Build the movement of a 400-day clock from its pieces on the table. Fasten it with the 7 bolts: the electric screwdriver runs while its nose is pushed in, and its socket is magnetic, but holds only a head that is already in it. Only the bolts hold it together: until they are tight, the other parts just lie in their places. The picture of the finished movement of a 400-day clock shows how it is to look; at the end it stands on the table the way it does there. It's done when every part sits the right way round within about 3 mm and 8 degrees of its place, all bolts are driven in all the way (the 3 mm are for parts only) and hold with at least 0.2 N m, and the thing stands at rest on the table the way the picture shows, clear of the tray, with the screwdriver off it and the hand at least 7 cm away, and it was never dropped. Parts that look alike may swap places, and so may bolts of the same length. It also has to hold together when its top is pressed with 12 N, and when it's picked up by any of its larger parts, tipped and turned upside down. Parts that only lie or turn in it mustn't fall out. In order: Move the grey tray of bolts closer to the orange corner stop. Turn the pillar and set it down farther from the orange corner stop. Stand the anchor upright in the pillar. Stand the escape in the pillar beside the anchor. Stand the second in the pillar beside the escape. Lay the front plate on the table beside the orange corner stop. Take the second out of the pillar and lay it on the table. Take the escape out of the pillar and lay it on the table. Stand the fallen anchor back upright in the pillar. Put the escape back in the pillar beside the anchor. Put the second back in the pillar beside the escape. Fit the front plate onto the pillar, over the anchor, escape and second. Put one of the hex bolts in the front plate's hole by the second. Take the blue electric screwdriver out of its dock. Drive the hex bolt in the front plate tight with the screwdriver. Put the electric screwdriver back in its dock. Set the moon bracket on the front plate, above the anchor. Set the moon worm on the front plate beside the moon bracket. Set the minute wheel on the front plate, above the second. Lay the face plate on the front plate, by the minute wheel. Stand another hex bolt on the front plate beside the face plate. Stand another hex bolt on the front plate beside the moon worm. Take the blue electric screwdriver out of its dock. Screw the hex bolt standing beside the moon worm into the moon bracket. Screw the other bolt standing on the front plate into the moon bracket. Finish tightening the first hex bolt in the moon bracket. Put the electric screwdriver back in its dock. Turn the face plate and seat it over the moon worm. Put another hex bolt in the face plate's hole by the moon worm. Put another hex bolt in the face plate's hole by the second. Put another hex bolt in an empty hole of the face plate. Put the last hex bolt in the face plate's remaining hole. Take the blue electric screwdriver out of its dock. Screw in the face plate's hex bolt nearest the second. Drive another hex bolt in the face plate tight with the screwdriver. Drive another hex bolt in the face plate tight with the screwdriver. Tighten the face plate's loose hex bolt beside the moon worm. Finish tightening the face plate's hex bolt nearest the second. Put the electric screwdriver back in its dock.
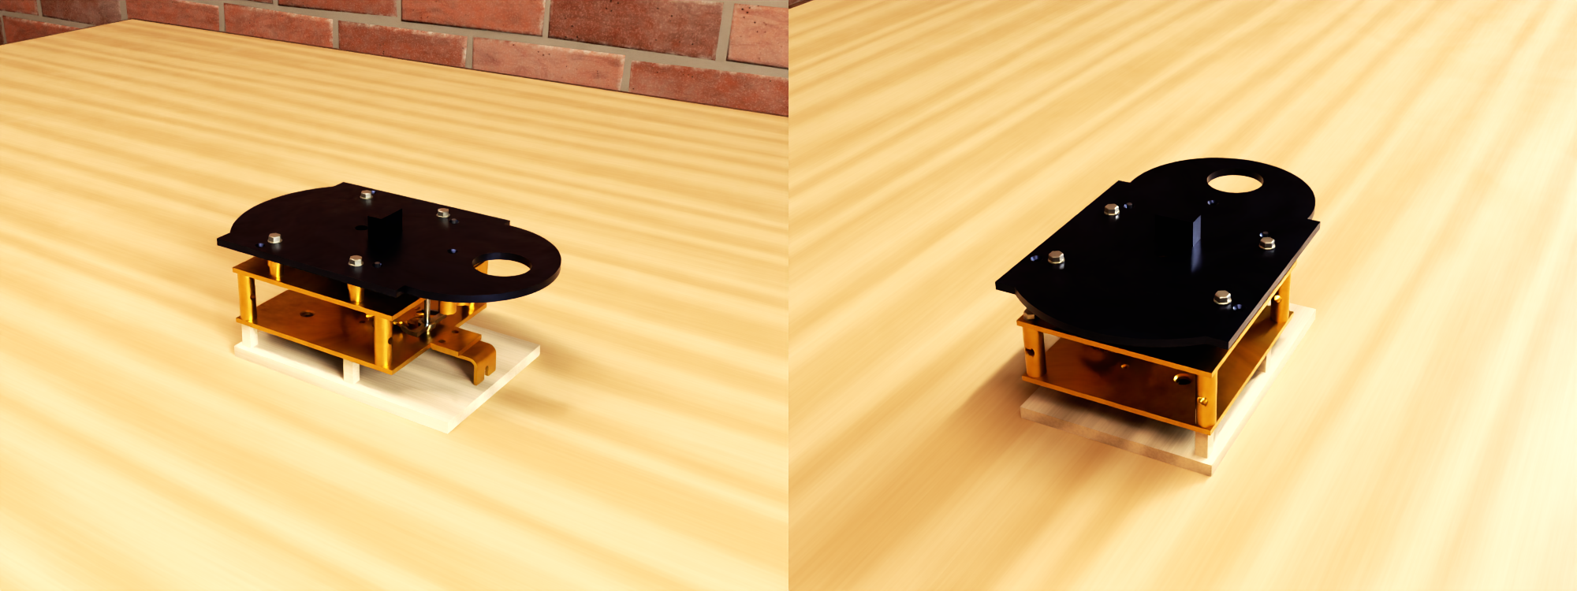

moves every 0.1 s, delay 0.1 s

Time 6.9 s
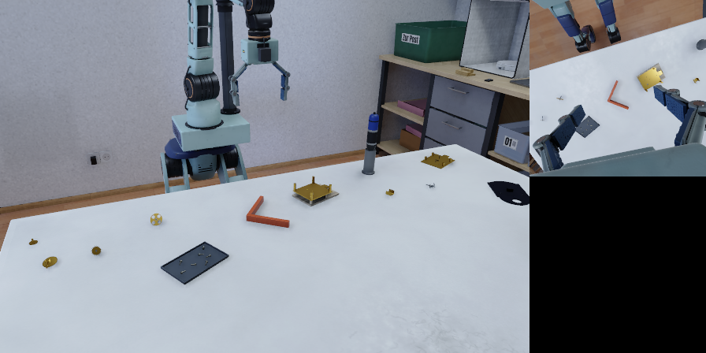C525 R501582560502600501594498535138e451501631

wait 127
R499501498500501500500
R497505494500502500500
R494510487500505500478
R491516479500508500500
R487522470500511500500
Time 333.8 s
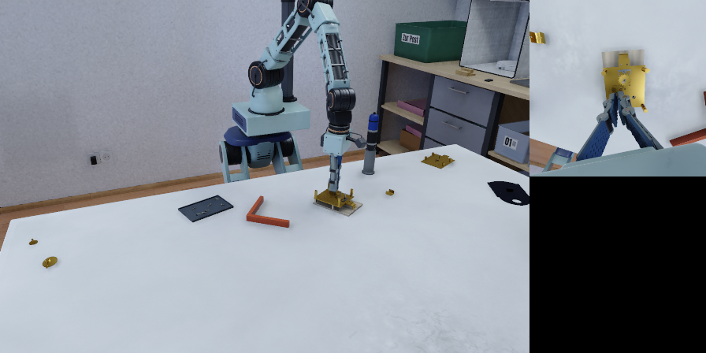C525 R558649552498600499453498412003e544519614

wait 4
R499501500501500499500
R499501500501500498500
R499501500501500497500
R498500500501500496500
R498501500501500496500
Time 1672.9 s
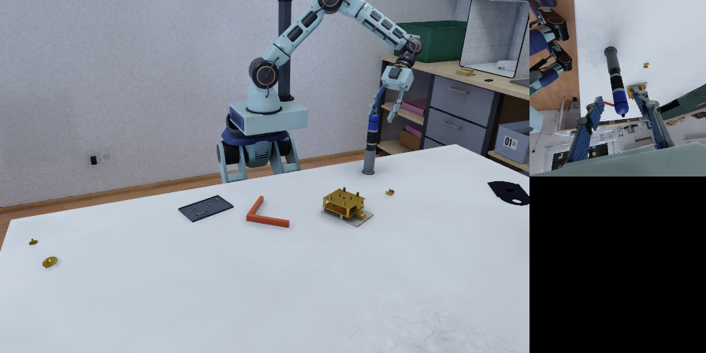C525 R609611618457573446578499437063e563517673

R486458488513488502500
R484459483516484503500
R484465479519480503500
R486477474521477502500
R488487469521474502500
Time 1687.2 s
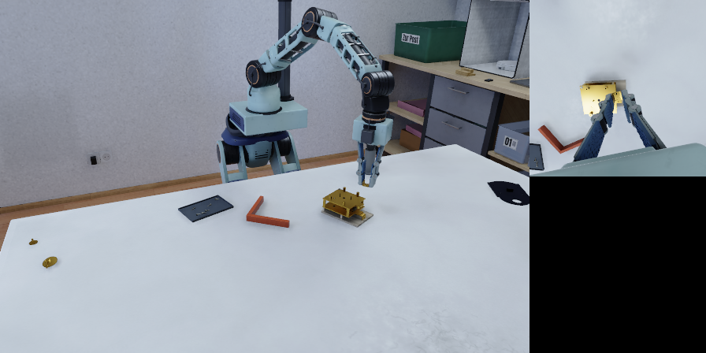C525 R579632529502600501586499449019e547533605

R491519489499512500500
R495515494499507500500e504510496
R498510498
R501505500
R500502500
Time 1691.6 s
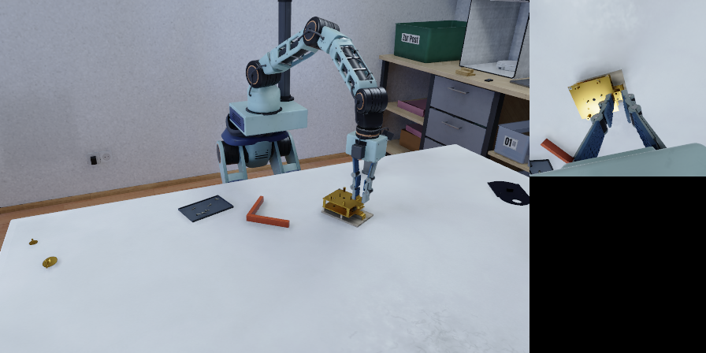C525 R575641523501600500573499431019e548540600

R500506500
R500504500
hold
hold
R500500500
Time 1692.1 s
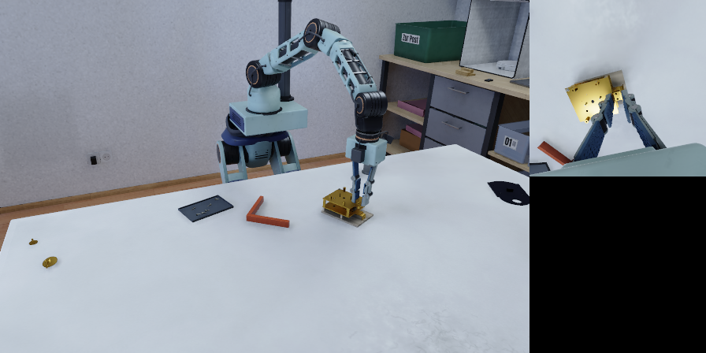C525 R575644523501600500573499431019e548542600

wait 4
R500500500499499500500
hold
R500500501
hold
hold
hold
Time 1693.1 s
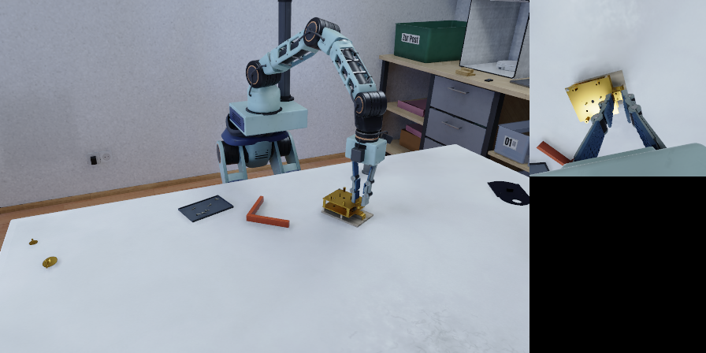C525 R575644523501600499573498432019e549541600

hold
hold
R500501500
R500502500
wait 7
R500501500
hold
hold
hold
hold
hold
hold
R500501500500500500514
R500501500500500500505
hold
hold
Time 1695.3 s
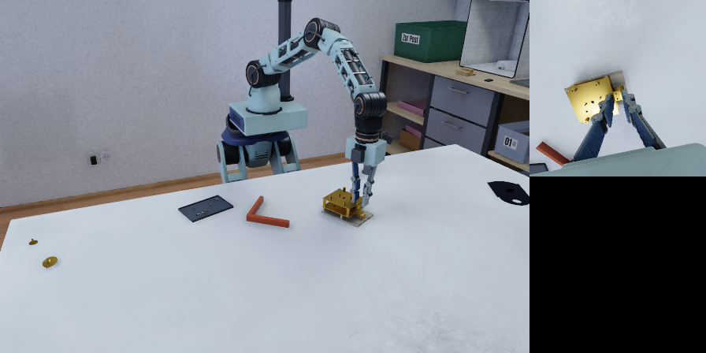C525 R575645523501600499573498432019e549541600

hold
hold
hold
hold
R500499499500500500511
hold
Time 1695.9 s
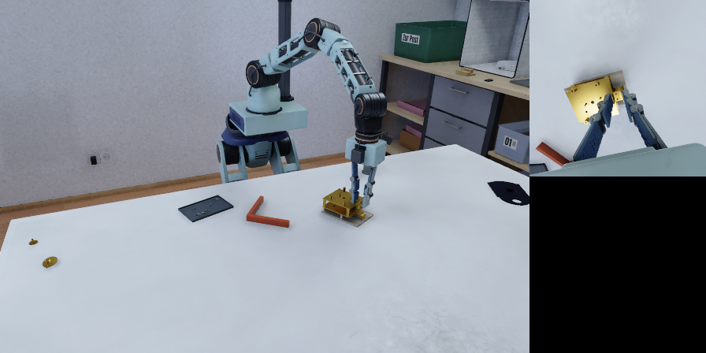C525 R575645523501600499573498432025e549541600

R500500500
hold
R500499500
R500498500
R500494500
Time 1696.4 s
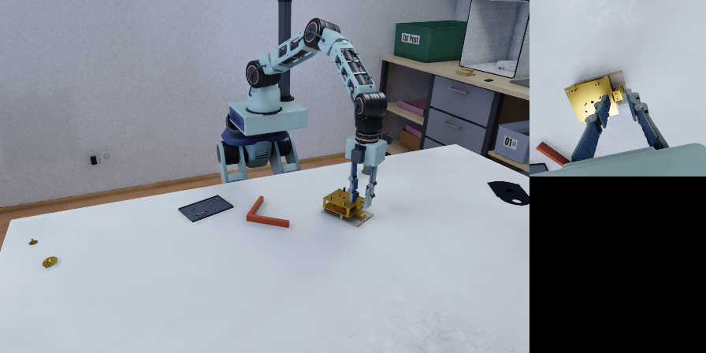C525 R575645523501600499573498432036e549541600

R500489500
R500485500
R500483500
R500484500
R500488500
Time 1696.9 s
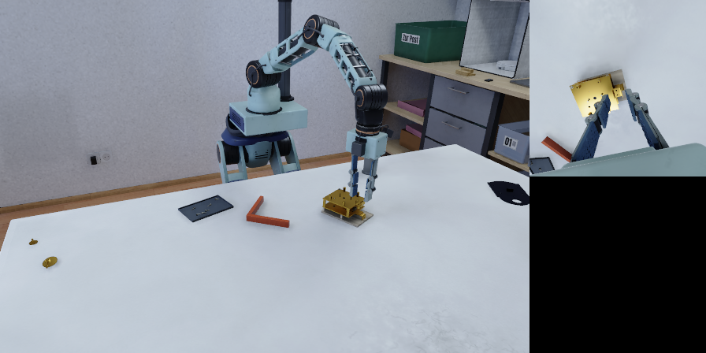C525 R575638523501600499573498432036e548538601

R500494500
R500497500
hold
hold
hold
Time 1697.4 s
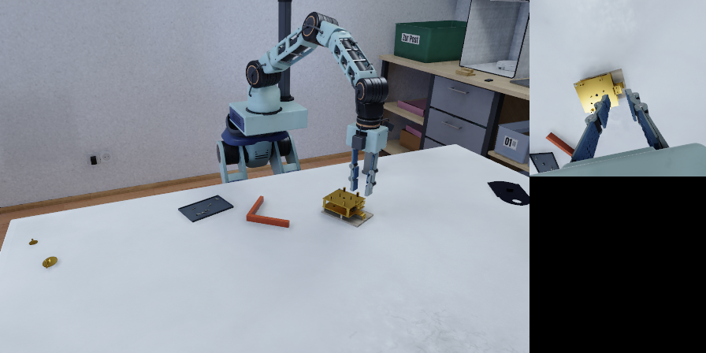C525 R574635523501600499573498432036e547537602

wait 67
R498500499500499500500
R492499499500497500500
R482499497500493500500
R471498495500489500500
R461499493500486500500
R454498492500483500500
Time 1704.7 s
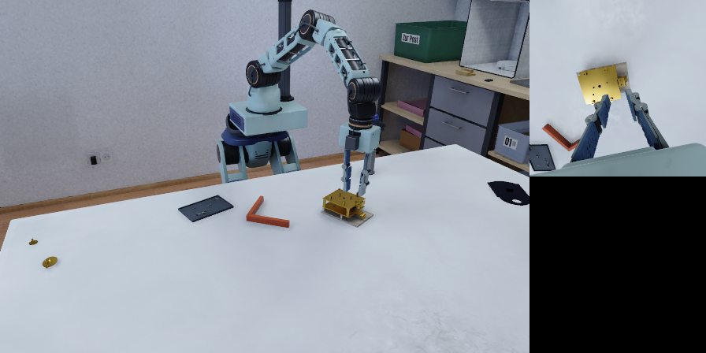C525 R569635522501600499578498438036e544535601

R451497492500481500500
R450497491500480500500
R448498491501480500500
R449499491501481500500
R450498491500481500500
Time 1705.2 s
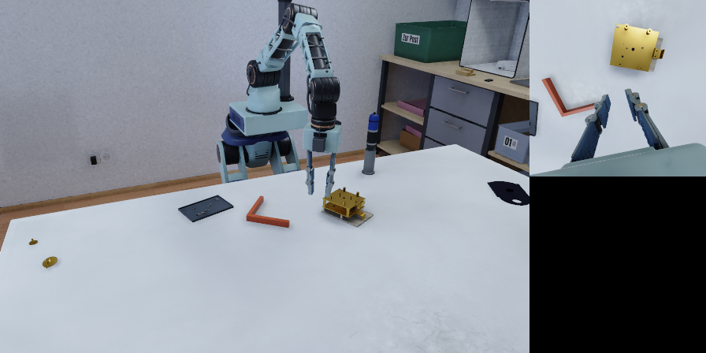C525 R540633518502600499596498471036e529530597

R450497491500481500500
R451497492500481500500
R449498491500480500500
R449498491500480500500
R451498491500480500500
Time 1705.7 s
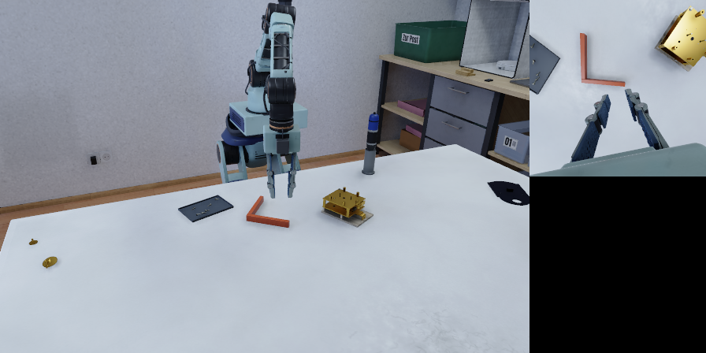C525 R513632513502600500600498508036e513529593

R454498491500482501500
R458498492500484501500
R468499494500487500500e485508496
R478500497500492500500
R489500498500496500500
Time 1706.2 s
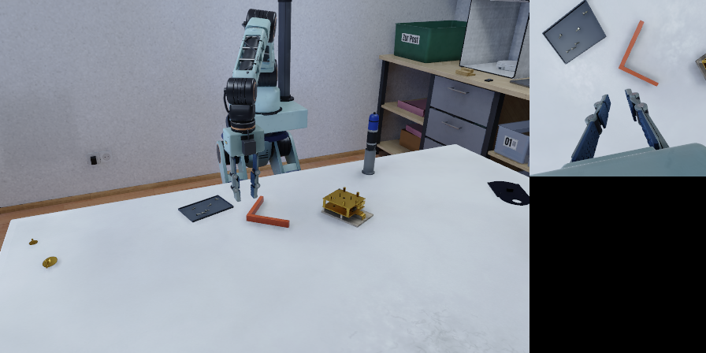C525 R489631509502600501592497539036e500533590

R496500499
hold
R500500500
hold
hold
B500499500
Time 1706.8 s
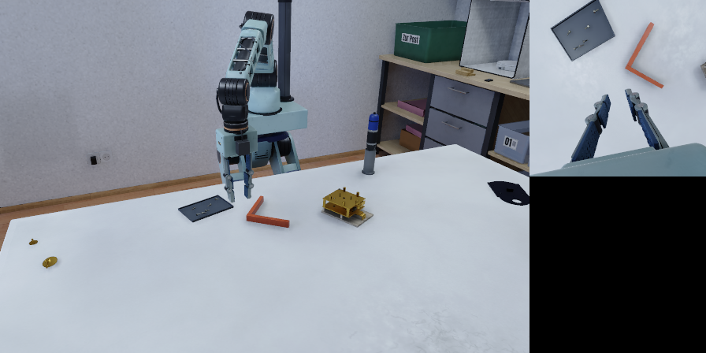C525 R486631509502600501591497542036e499534589

B500496500
B500493500
B500490500
B500488500
B500486500
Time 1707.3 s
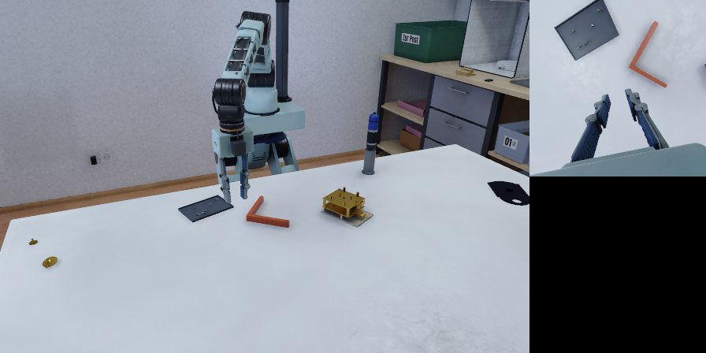C525 R483631507502600501591497542036e496534588

B500483500
B500480500
B500478500
B500476500
B500474500
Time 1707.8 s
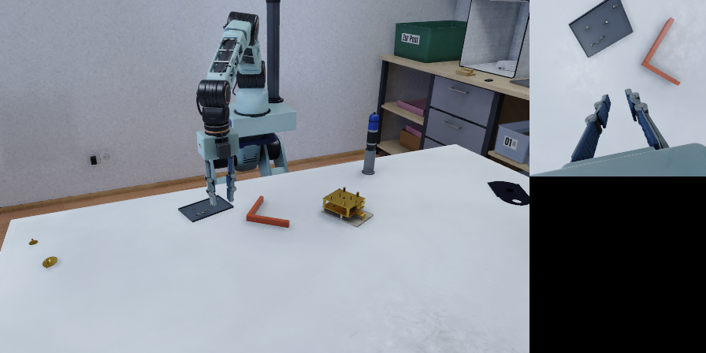C525 R473631504502600501591497542036e487534585

B500472500
B500470500
B500468500
B500466500
B500465500
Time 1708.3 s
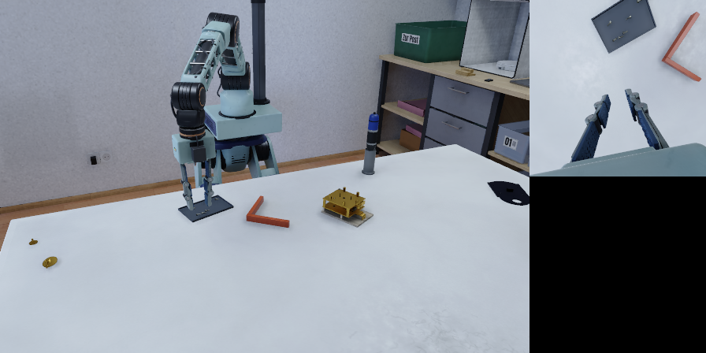C525 R458631498502600501591497542036e472534579

B500464500
B500463500
B500462500
B500462500
B500461500
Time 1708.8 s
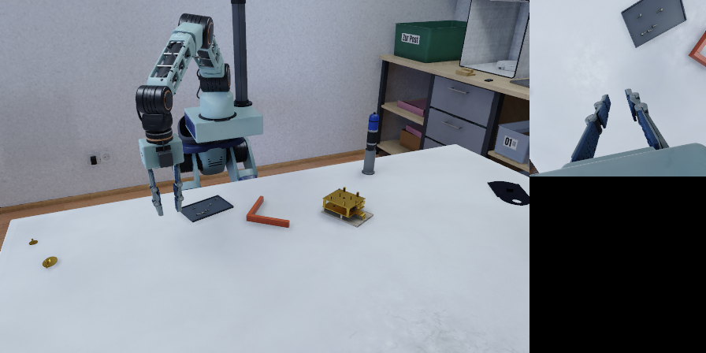C525 R439631490502600501591497542036e454534572

B500460500
B500460500
B500460500
B500460500
B500461500
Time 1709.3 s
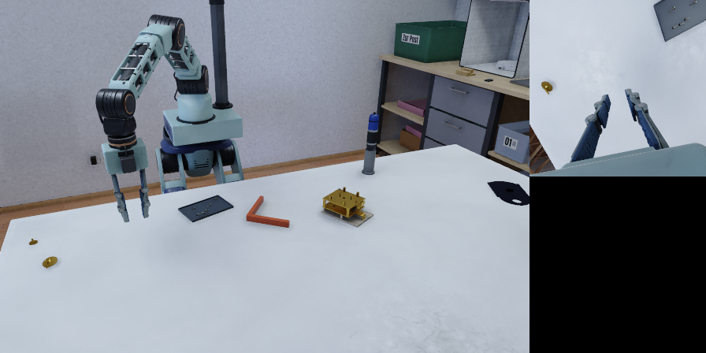C525 R421631483502600501591497542036e433534564

B500462500
B500463500
B500463500
B500464500
B500466501
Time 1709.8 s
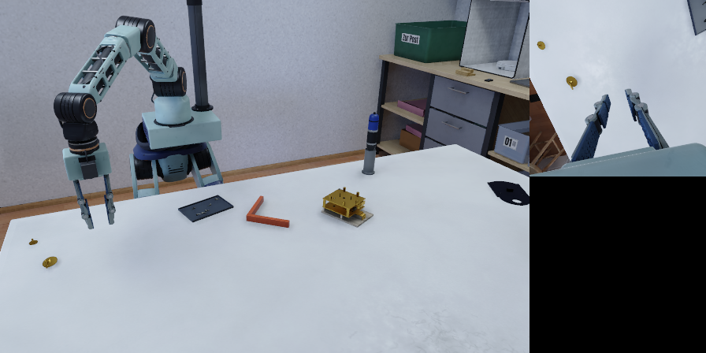C525 R399631475502600501591497542036e414534556

B500467501
B500470500
B500472499
B500473500
B500475500
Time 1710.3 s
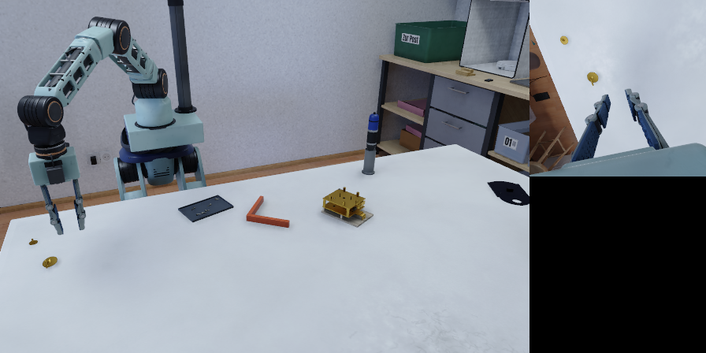C525 R384631469502600501591497542036e398534550

B500477500
B500480500
B500482500
B500485500
B500488500
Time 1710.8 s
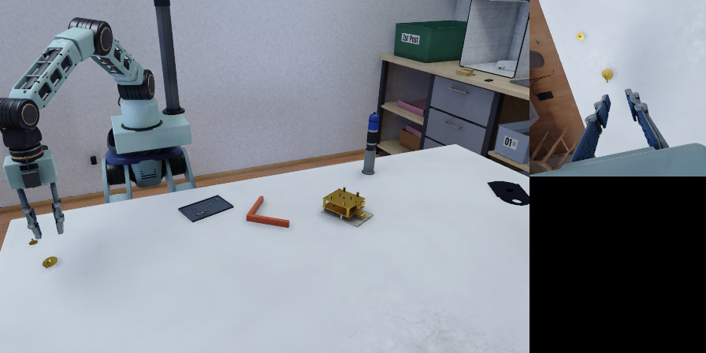C525 R373631465502600501591497542036e387534546

B500490500
B500492500
B500495500
hold
hold
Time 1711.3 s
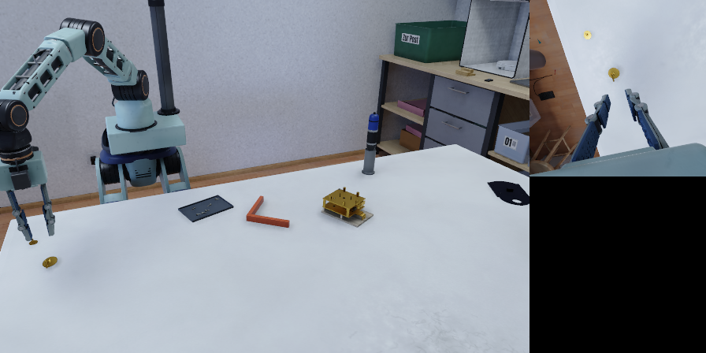C525 R369631463502600501591497542036e382534544

hold
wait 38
R499502501501500500500
R497506502503500499500
R494512503507501498489
R491518504510501498500
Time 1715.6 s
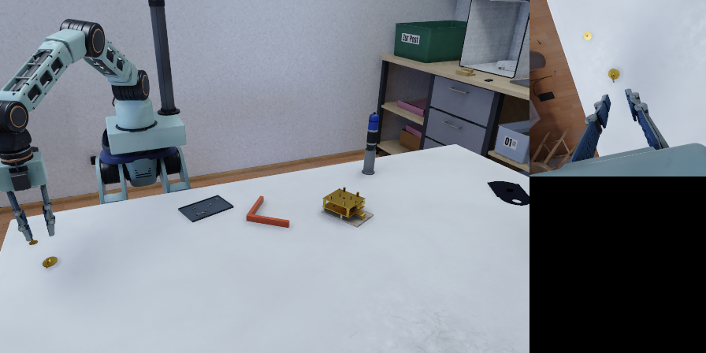C525 R369631464502600502591497542036e381535543

R490524506511501498500
R491528506510500498500
R493528506508500498500
R497523505
R500515503501501500500
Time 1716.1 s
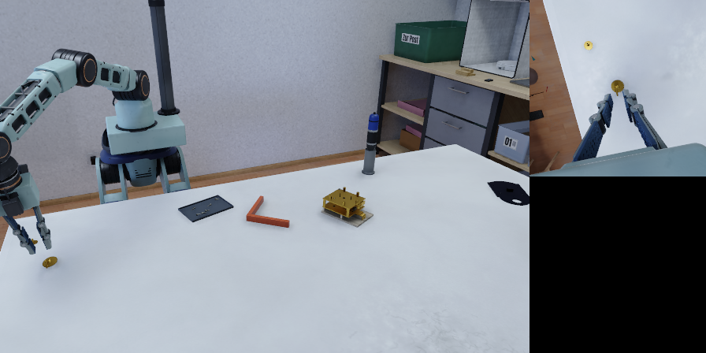C525 R364645466507597521591485540025e376554534

R500509502
R500506501500500500500
hold
hold
hold
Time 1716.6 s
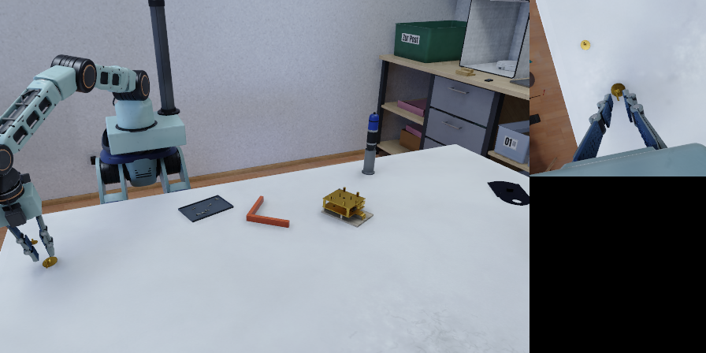C525 R364650467507597522591485539025e376556534

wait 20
R500502500
R500504501501500500500
R501508501
R501510502501500500500
R501511502
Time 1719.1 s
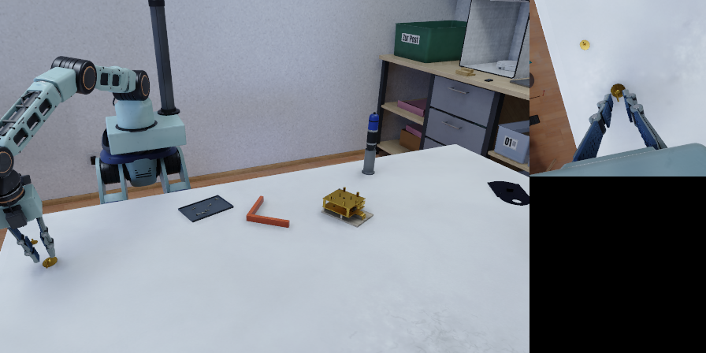C525 R364651468507597523591484539025e376557533

R500509502
R500506502
R500504501
hold
hold
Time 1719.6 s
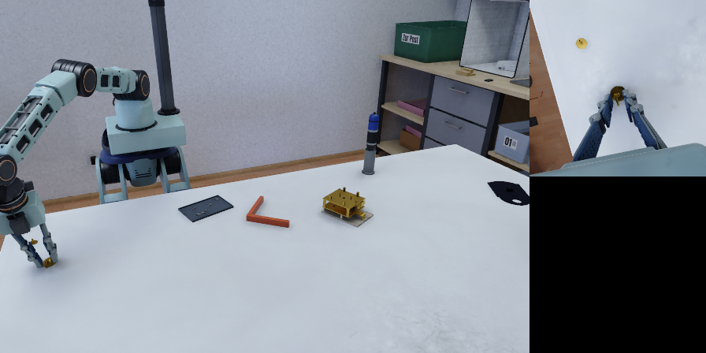C525 R364656469507597524591484539025e376559533

R500500500
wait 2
R500501500
R500502500
R500504500
R500504500
R500500500
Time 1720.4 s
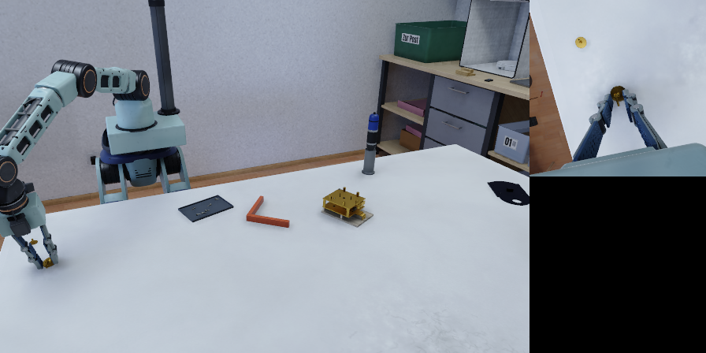C525 R364656469507597524591484539024e376559533

hold
hold
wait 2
R500500500500500500475
hold
hold
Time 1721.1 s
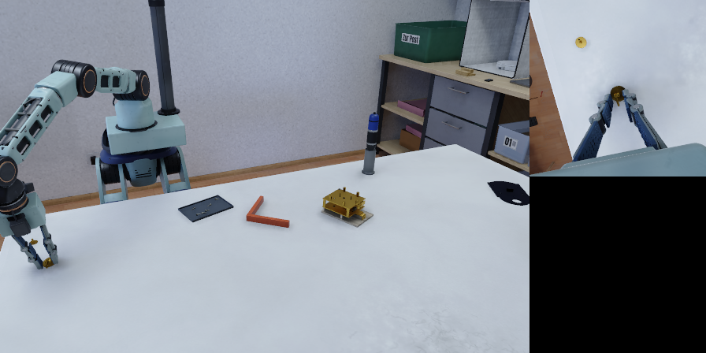C525 R364656469507597524591484539025e376559533

hold
hold
hold
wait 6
R500499500
R500495500
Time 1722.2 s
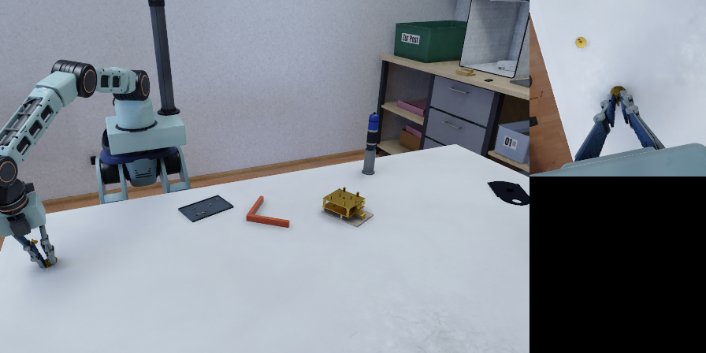C525 R364656469507597524591484539012e376559533

R500491500
R500487500
R500486500
R500488500
R500491500
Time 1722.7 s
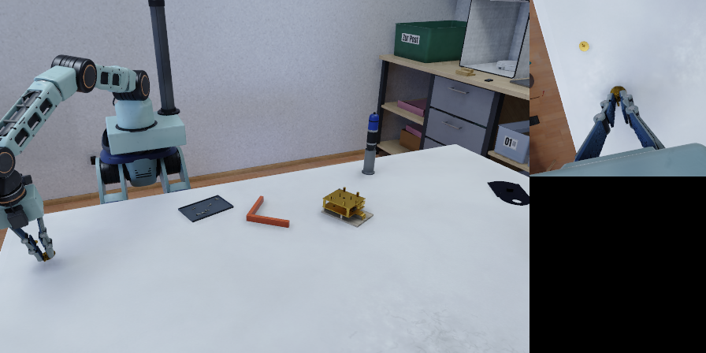C525 R364650469507597523591484539012e376556534

hold
hold
hold
hold
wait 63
R503499501
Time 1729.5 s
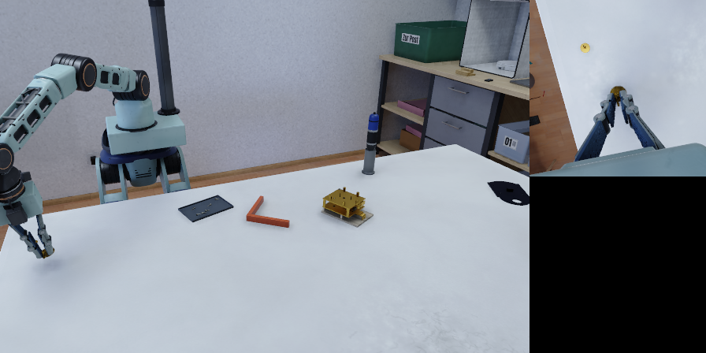C525 R364649469507597524591484539012e376555534

R508498502499499500500
R518495503498498500500
R529492506497496501500
R539489508496495501500
R546488509496494501500
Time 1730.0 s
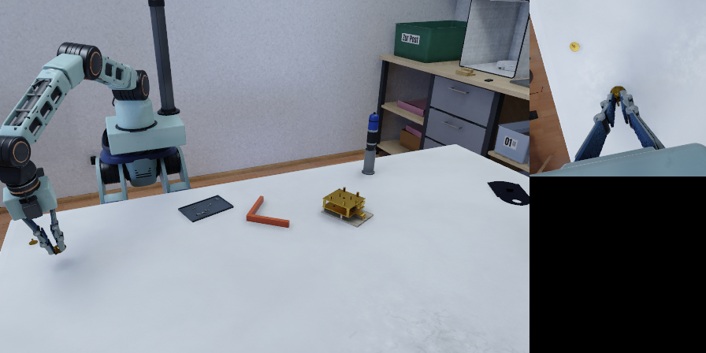C525 R374647471505598520589486543012e380548536

R548487509496494501500
R551487509495494501500
R551487509495494500500
R551487509495493501500
R550488509496493501500
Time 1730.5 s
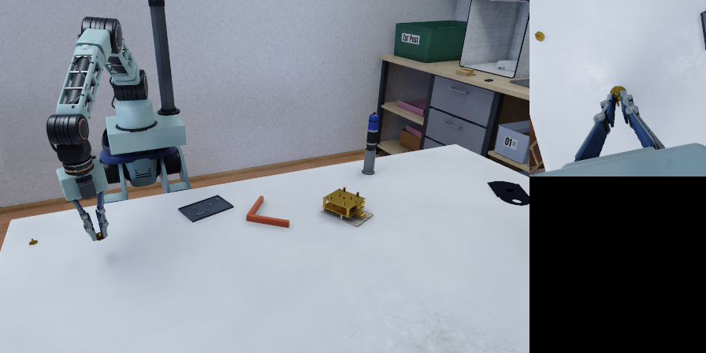C525 R401640476502599511584492554012e395533545

R551487510496494501500
R550487510496494501500
R549487509495494501500
R550488508495494501500
R549488509496493502500
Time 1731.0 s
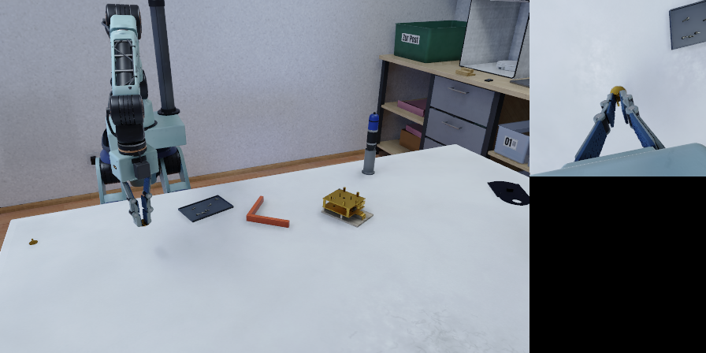C525 R426634481499600503578499563012e408525554

R548489508496493502500
R543489507496495502500
R533491506497496501500
R523494504498497500500
R511497502
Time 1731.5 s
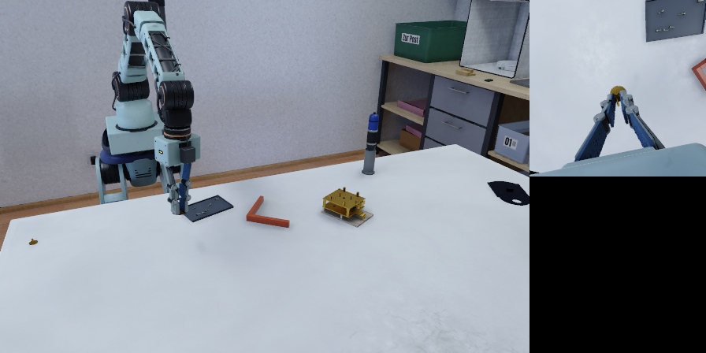C525 R450627485495600495570507571012e419524561

R504499501
hold
hold
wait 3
B500502500
B500505500
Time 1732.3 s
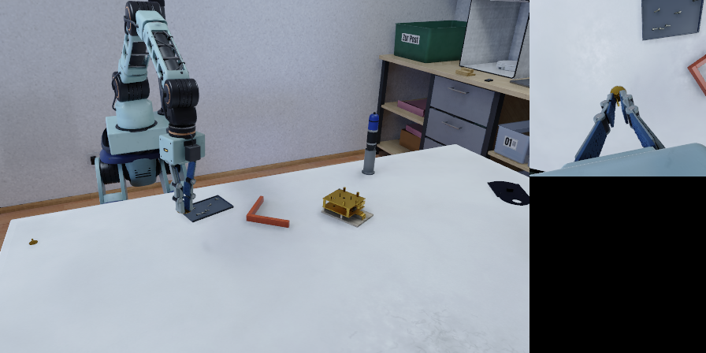C525 R452627486496600495570507572012e420524561

B500508500
B500510500
B500513500
B500516500
B500518500
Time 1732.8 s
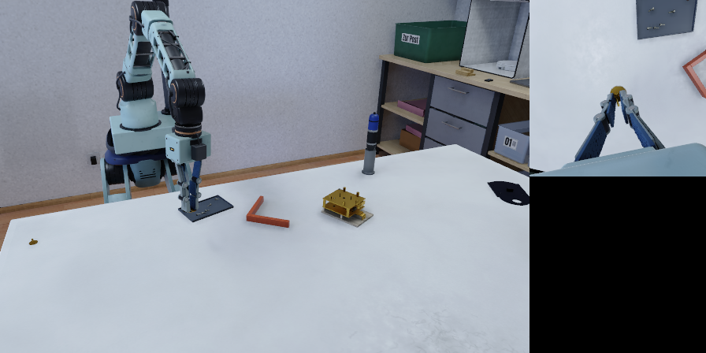C525 R456627487496600495570507572012e424524563

B500520500
B500522500
B500525500
B500527500
B500529500
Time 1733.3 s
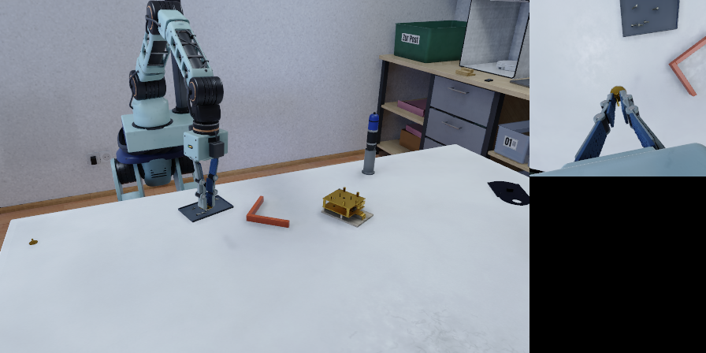C525 R466627491496600495570507572012e435524567

B500531500
B500533500
B500534500
B500535499
B500537499
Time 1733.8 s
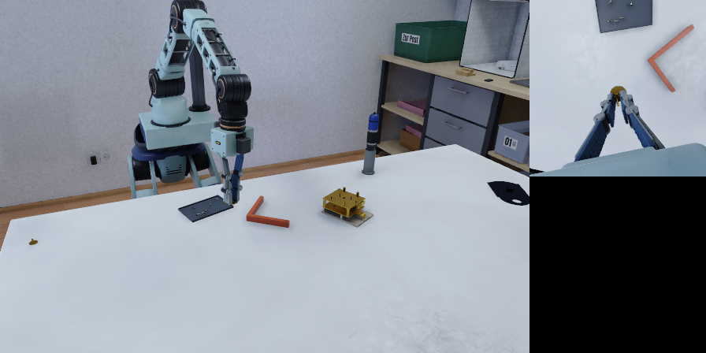C525 R481627497496600495570507572012e451524573

B500538500
B500538500
B500539500
B499539500
B499539500
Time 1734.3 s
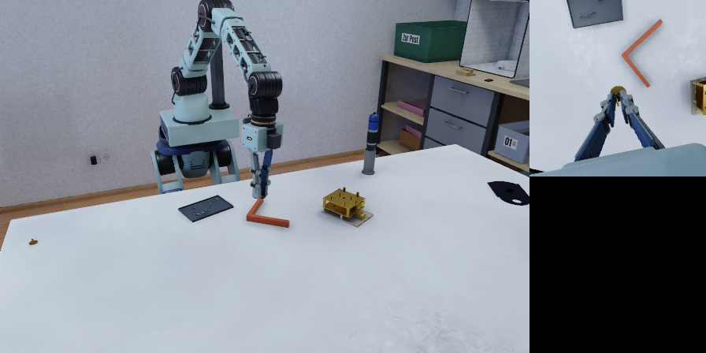C525 R502627505495600495570507571012e470524581

B500539500
B500540500
B500540500
B500539500
B500538500
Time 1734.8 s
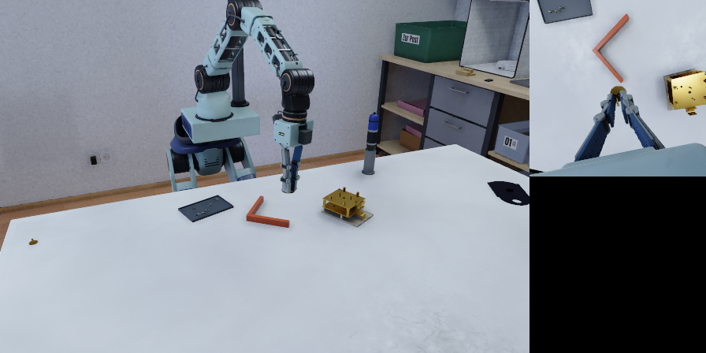C525 R522627513495600495570507571012e490524589

B500537500
B500536500
B500535500
B500533499
B500532499
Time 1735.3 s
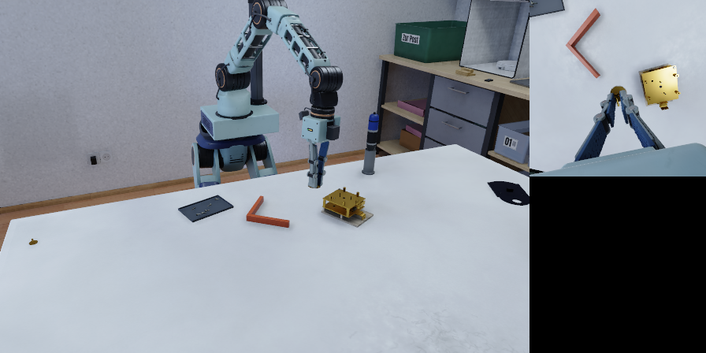C525 R541627520495600495570507571012e509524596

B500531500
B500528500
B500526500
B500523500
B500522500
